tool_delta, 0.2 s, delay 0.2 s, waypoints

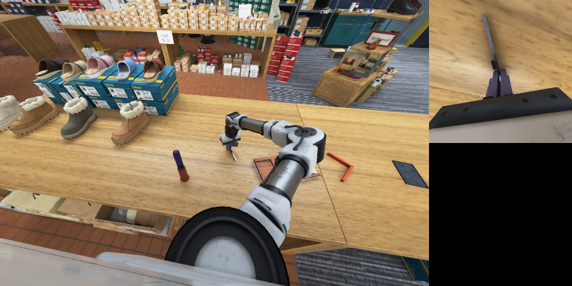R 87 689 540, -3 100 -1, -92 -3 -38, 4. Base. Head 9 50. Camera 705, 0 77 64, 100 0 0

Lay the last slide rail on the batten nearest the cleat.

R500504498536502500496 B500499500
